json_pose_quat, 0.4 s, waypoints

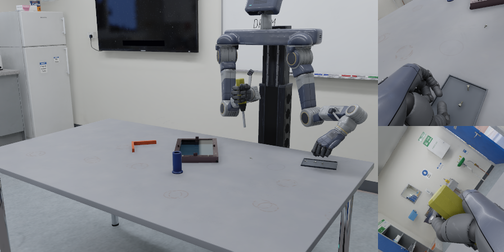R 545 164 341, 63 76 15, 76 -65 7, 0, tips 36 64 102, 20 35 71, 5 34 71, -9 29 68, -21 28 66. L 351 425 43, -17 -29 -94, -89 45 3, 1, tips 18 -35 106, 19 -59 108, 6 -43 74, -10 -40 66, -22 -39 60. Base. Camera 1998 937 602, -78 -58 -24, -59 81 -2
{"right": {"position": [0.545, 0.164, 0.341], "rotation": [0.296, -0.580, -0.298, -0.698], "gripper": 0.000, "thumb": [0.036, 0.064, 0.102], "index": [0.020, 0.035, 0.071], "middle": [0.005, 0.034, 0.071], "ring": [-0.009, 0.029, 0.068], "little": [-0.021, 0.028, 0.066]}, "left": {"position": [0.351, 0.425, 0.043], "rotation": [0.152, 0.520, -0.837, 0.079], "gripper": 0.001, "thumb": [0.018, -0.035, 0.106], "index": [0.019, -0.059, 0.108], "middle": [0.006, -0.043, 0.074], "ring": [-0.010, -0.040, 0.066], "little": [-0.022, -0.039, 0.060]}, "base": [0.000, 0.000, 0.000]}

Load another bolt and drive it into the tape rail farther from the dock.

{"right": {"position": [0.545, 0.165, 0.341], "rotation": [0.292, -0.584, -0.303, -0.695], "thumb": [0.034, 0.074, 0.096], "index": [0.022, 0.044, 0.053], "middle": [0.005, 0.045, 0.056], "ring": [-0.011, 0.043, 0.052], "little": [-0.022, 0.041, 0.045]}, "left": {"position": [0.341, 0.399, 0.044], "rotation": [0.122, 0.730, -0.662, 0.120], "thumb": [0.018, -0.036, 0.106], "little": [-0.021, -0.039, 0.060]}}
